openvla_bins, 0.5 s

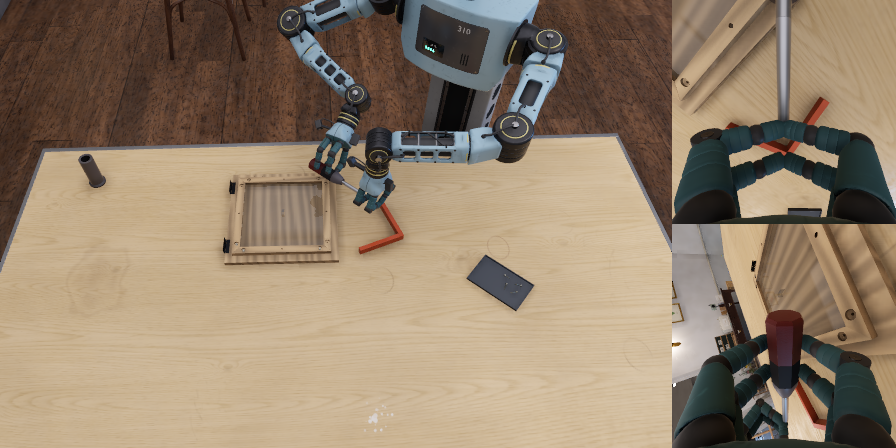R -29 -153 1507, -42 91 -5, 31 19 93, 25, tips 19 -20 131, 19 22 130, -19 22 130, -19 -20 130. L 102 -56 1454, 0 58 81, 63 -63 45, 0, tips 19 4 109, 19 -5 109, -19 -6 109, -19 6 109. Base. Camera 1995, 1 -59 -81

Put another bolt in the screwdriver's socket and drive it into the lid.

123 125 131 128 128 128 24 128 128 128 128 128 128 128 128 128 128 128 128 128 128 128 128 128 127 0 128 128 128 128 128 128 128 128 128 128 128 128 128 128 128
